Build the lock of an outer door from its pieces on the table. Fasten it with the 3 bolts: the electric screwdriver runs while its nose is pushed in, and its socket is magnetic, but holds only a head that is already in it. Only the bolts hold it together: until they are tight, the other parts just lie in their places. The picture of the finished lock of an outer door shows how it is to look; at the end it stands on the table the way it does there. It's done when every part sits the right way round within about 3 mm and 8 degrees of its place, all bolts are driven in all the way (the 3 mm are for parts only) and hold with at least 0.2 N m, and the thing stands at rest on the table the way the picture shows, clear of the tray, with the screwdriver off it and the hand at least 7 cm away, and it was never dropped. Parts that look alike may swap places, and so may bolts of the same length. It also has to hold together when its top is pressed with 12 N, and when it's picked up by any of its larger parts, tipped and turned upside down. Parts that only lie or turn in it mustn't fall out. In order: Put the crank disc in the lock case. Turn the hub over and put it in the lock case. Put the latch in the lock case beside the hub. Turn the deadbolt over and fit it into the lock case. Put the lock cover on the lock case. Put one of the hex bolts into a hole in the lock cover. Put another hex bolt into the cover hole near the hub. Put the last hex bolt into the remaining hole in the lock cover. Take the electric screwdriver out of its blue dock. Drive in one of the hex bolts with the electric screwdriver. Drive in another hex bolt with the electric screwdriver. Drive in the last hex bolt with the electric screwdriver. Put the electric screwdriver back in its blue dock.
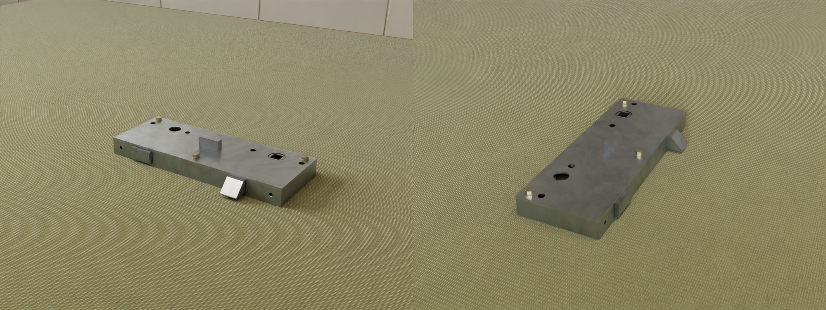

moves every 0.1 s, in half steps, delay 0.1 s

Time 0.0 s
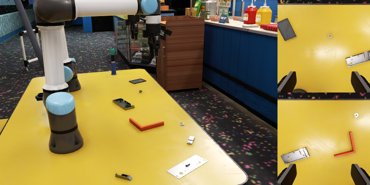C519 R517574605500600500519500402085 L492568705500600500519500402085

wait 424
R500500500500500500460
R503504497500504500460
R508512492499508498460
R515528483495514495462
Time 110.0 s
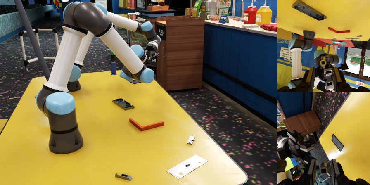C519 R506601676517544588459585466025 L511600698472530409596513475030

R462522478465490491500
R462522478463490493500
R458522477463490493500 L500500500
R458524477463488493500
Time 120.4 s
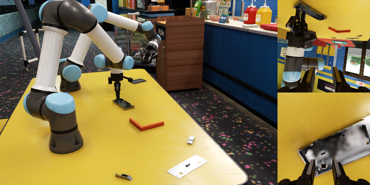C519 R464647652499600499507499400028 L511599699472530409596513475030

hold
hold
R500500500
hold
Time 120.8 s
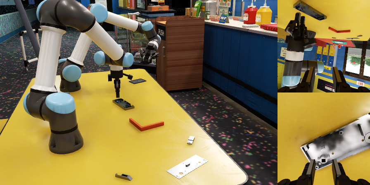C519 R464644652499600499507499400028 L511599699472530409596513475030

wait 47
R500498500500500500504
R501484496
R501470488
R503464466500502500497
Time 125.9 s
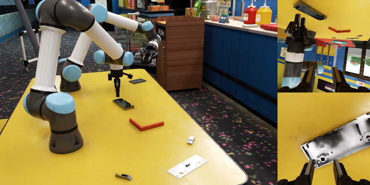C519 R464641652499600499507499400032 L511599699472530409596513475030

R503468441500504500500
R507478421500506500500
R511490408500508500500
R511494398498508500500
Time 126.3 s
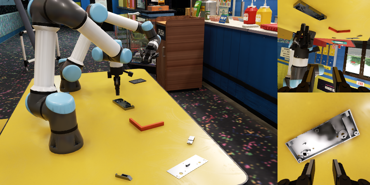C519 R465635638499600500504500400030 L511599699472530409596513475030

R510494397498508500500
R508492395498508501500
R505492390498508501500
R507490392498508500500
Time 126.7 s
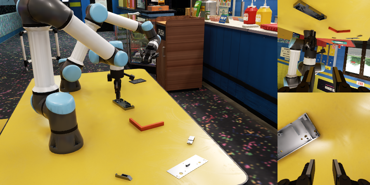C519 R467634615499600500498500400030 L511599699472530409596513475030

R508488395498510500500
R511488400496510499500
R513488400496508499500
R510490397498508500500
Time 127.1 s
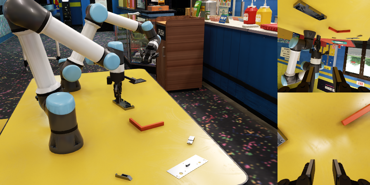C519 R469631592500600501491501400030 L511599699472530409596513475029

R508490395498508500500
R508490395496508501500
R510490395496508501500
R510494395498508500500
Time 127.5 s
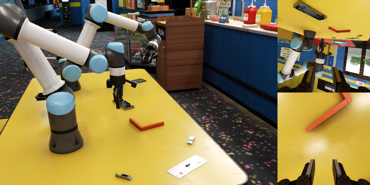C519 R471629570499600501485501401030 L511599699472530409596513475030

R509496393498510500500
R511500391496510501500
R513502392496508501500
R510506395498508500500
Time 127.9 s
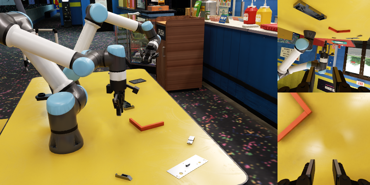C519 R473629546500600500478500402030 L511599699472530409596513475030

R510506397498508500500
R508508397498508501500
R508510397498510501500
R509510399498510500500
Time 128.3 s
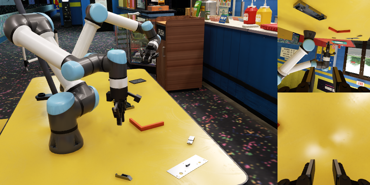C519 R475630524500600501472501404030 L511599699472530409596513475030

R513506400496508499500
R513506400496508499500
R512506396498508500500
R510506395498508501500
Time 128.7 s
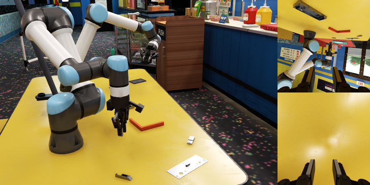C519 R477632502500600500466500406030 L511599699472530409596513475030

R509506393498508501500
R506506394498510500500
R506506394498510500500
R509512401498508500500
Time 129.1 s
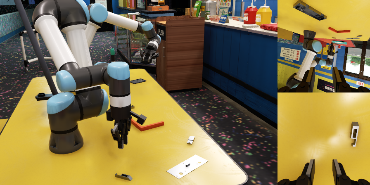C519 R479633480500600500460500408030 L511599699472530409596513475030

R507522417498506500500
R505532439
R505540462
R503536478
